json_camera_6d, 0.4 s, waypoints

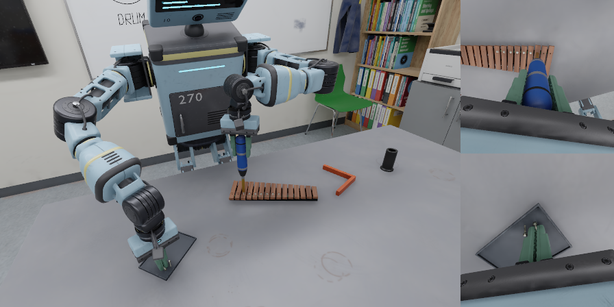R -184 299 659, 7 87 49, -77 35 -53, 2. L 37 -4 787, 7 87 49, -96 -8 27, 34. Base. Camera 585, -7 -87 -49
{"right": {"position": [-0.184, 0.299, 0.659], "rotation": [0.632, 0.340, -0.697, -0.772, 0.354, -0.527], "gripper": 0.002}, "left": {"position": [0.037, -0.004, 0.787], "rotation": [-0.276, 0.491, -0.827, -0.959, -0.081, 0.272], "gripper": 0.034}, "base": [0.000, 0.000, 0.000]}

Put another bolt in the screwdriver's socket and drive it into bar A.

{"right": {"position": [-0.184, 0.297, 0.658], "rotation": [0.632, 0.339, -0.697, -0.772, 0.354, -0.527], "gripper": 0.000}, "left": {"position": [0.037, -0.005, 0.787], "rotation": [-0.277, 0.490, -0.827, -0.959, -0.082, 0.272], "gripper": 0.020}, "base": [0.000, 0.000, 0.000]}
